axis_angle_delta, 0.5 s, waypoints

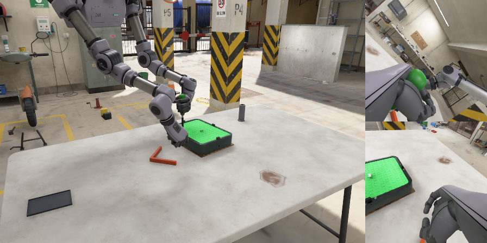R 526 -114 108, -40 29 -87, 92 20 -35, 1, tips 16 35 108, 22 58 110, 5 44 74, -11 40 66, -27 38 59. L 449 -3 251, -32 -95 0, -95 32 -1, 0, tips 15 -22 123, 19 -28 114, 5 -43 76, -11 -39 74, -26 -36 72. Base. Camera 1084 -1059 641, -45 82 -37, 88 48 -1

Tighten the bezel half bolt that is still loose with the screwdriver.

right position: 0.4 -0.2 0.3; rotation: -0.38 -0.92 0.04 0.2; gripper: 0.0; thumb: 0.0 0.1 0.0; index: 0.0 0.0 0.0; middle: 0.0 0.0 -0.1; ring: 0.0 0.0 0.0; little: 0.0 0.0 -0.1
left position: 0.5 -0.2 0.2; rotation: 0.94 -0.24 -0.24 0.4; thumb: 0.4 -1.8 -0.4; index: -0.1 1.4 -1.3; middle: 0.0 0.1 -0.3; ring: 0.0 -0.1 -0.9; little: 0.0 -0.1 -1.3
base: 2.6 -1.2 0.1
